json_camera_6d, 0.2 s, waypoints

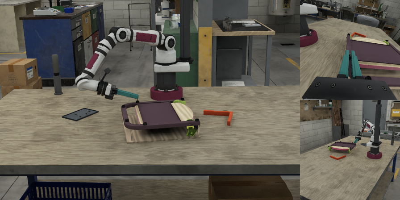R -64 -17 1875, 96 24 13, 8 21 -98, 6. Camera 635, -3 -96 -29
{"arm": {"position": [-0.064, -0.017, 1.875], "rotation": [0.264, -0.947, -0.181, 0.076, 0.208, -0.975], "gripper": 0.006}}

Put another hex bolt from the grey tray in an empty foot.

{"arm": {"position": [-0.064, -0.015, 1.875], "rotation": [0.265, -0.947, -0.181, 0.076, 0.208, -0.975], "gripper": 0.000}}
